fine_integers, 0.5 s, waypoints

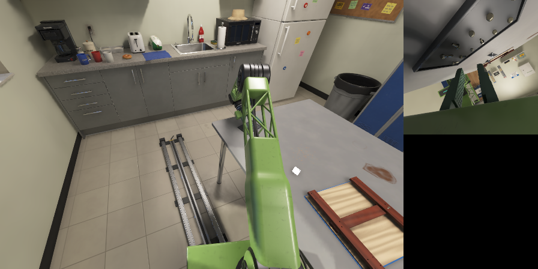R 854 -218 37, -81 -27 -51, 13 -95 29, 28. Base. Head -5 42. Camera 23 187 748, 74 -7 -67, -9 -100 0
85406,-21846,3686,24856,-285,-13305,2778,0,0,0,-886,7332

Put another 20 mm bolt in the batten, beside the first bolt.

86213,-21177,2866,23996,5981,-14772,3277,0,-1,0,-862,7344
